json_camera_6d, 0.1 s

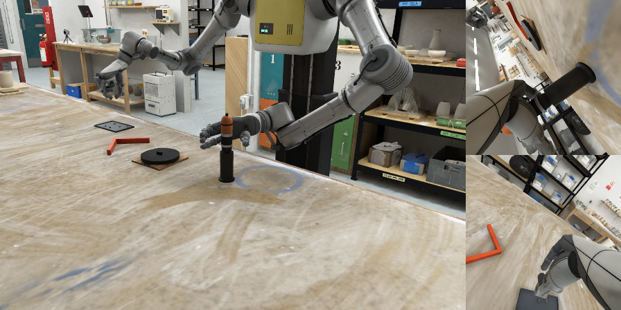R -468 -223 1484, -1 94 35, -79 21 -57, 0, tips 18 39 122, 19 63 123, 7 47 80, -11 43 71. L -22 -29 1035, -32 40 -86, 95 7 -32, 104, tips 9 10 133, 25 -112 135, 6 -113 135, -11 -113 131. Base. Camera 457, 1 -94 -35
{"right": {"position": [-0.468, -0.223, 1.484], "rotation": [0.609, 0.286, -0.740, -0.793, 0.206, -0.573], "gripper": 0.000, "thumb": [0.018, 0.039, 0.122], "index": [0.019, 0.063, 0.123], "middle": [0.007, 0.047, 0.080], "ring": [-0.011, 0.043, 0.071]}, "left": {"position": [-0.022, -0.029, 1.035], "rotation": [0.072, 0.912, 0.403, 0.945, 0.066, -0.319], "gripper": 0.104, "thumb": [0.009, 0.010, 0.133], "index": [0.025, -0.112, 0.135], "middle": [0.006, -0.113, 0.135], "ring": [-0.011, -0.113, 0.131]}, "base": [0.000, 0.000, 0.000]}

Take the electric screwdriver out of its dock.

{"right": {"position": [-0.468, -0.223, 1.483], "rotation": [0.609, 0.286, -0.740, -0.793, 0.206, -0.573], "gripper": 0.000, "thumb": [0.018, 0.039, 0.122], "index": [0.019, 0.063, 0.123], "middle": [0.007, 0.047, 0.080], "ring": [-0.011, 0.043, 0.072]}, "left": {"position": [-0.027, -0.024, 1.022], "rotation": [0.072, 0.911, 0.405, 0.945, 0.068, -0.320], "gripper": 0.104, "thumb": [0.008, 0.010, 0.133], "index": [0.024, -0.112, 0.135], "middle": [0.006, -0.113, 0.136], "ring": [-0.011, -0.113, 0.131]}, "base": [0.000, 0.000, 0.000]}
